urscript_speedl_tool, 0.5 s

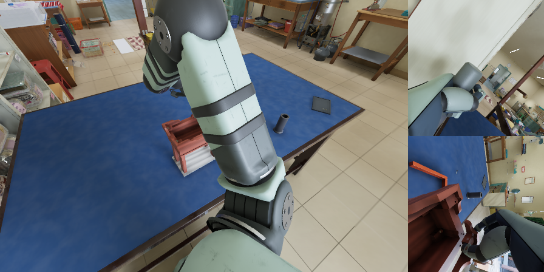R 47 386 422, 27 87 -42, 84 0 54, 12, tips 13 22 104, 13 56 105, 6 37 54, -8 36 48. L -617 145 -43, 40 -5 92, 92 3 -40, 0, tips 29 -55 86, 17 -33 56, 5 -32 55, -8 -30 51. Base. Head -57 48. Camera 1358, 0 74 67, 100 0 0

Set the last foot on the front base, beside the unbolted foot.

speedl(in_tool([0.004, 0.003, 0.007, -0.04, -0.05, -0.01]), a=5) # right
rq_move(255) # right
set_thumb([-0.002, -0.010, 0.002]) # right
set_index([-0.002, 0.010, 0.004]) # right
set_middle([0.000, 0.002, -0.001]) # right
set_ring([0.000, 0.000, 0.000]) # right
speedl(in_tool([0.000, 0.000, 0.000, 0.00, 0.00, 0.00]), a=5) # left
rq_move(255) # left
set_thumb([0.000, 0.000, 0.000]) # left
set_index([0.000, 0.000, 0.000]) # left
set_middle([0.000, 0.000, 0.000]) # left
set_ring([0.000, 0.000, 0.000]) # left
set_base([0.000, 0.000, 0.000])
set_head([0.00, 0.00])
